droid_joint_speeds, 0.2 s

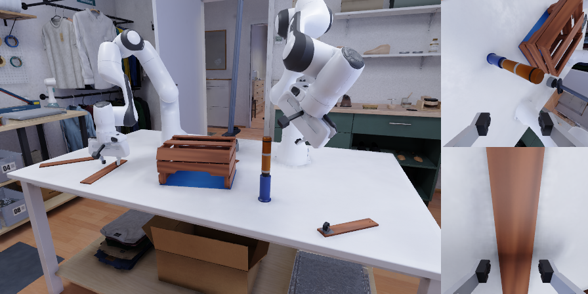R joints -56 27 36 145 -53 20 -164, 478 -440 33, 0 0 -100, 19 -98 0, 62. L joints 4 8 -21 120 27 83 -58, 528 413 264, -30 -52 -80, -40 -69 60, 62. Camera 1372 523 468, -88 -38 -29, -39 92 -1

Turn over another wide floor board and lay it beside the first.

[0.12, 0.14, -0.15, -0.08, -0.15, -0.07, 0.11, 0.23, 0.00, 0.00, 0.00, 0.00, 0.00, 0.00, 0.00, 0.23]
